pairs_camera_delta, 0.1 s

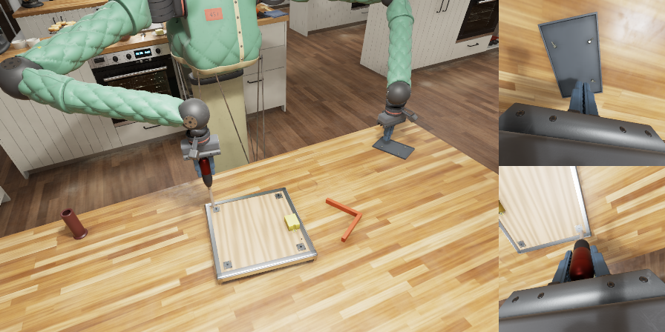R -139 18 971, 7 77 63, -98 18 -11, 32. L 597 -125 1316, 7 77 63, -92 30 -26, 2. Base. Camera 821, -7 -77 -63

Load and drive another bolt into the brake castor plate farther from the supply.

R: position x=+0 y=+2 z=+1 rotation rx=+0.0 ry=+0.0 rz=+0.0 grip=-32 | L: position x=+0 y=+0 z=+0 grip=-2 | base forward=+0 left=+0 turn_left=+0.0
